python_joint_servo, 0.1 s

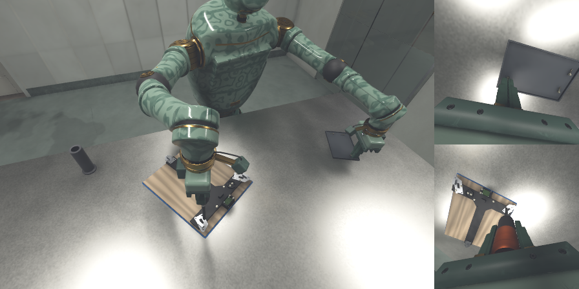R joints 120 43 -82 49 137 -137 -3, 656 -437 180, -1 -1 -100, 86 -50 -1, 35. L joints 96 12 -60 44 103 -121 -57, 712 175 15, 0 0 -100, -82 58 0, 1. Torso joints 142. Base. Camera 911 -542 643, -59 34 -73, 50 87 0
right.servo_j([2.094, 0.754, -1.426, 0.851, 2.400, -2.395, -0.044])
right.gripper.move(0.035)
left.servo_j([1.669, 0.205, -1.052, 0.761, 1.796, -2.117, -1.001])
left.gripper.move(0.001)
torso.move(0.142)
base.move(0.000, 0.000, 0.000)

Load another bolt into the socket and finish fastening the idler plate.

right.servo_j([2.096, 0.763, -1.429, 0.877, 2.397, -2.393, -0.031])
right.gripper.move(0.026)
left.servo_j([1.667, 0.205, -1.052, 0.762, 1.795, -2.115, -1.002])
left.gripper.move(0.000)
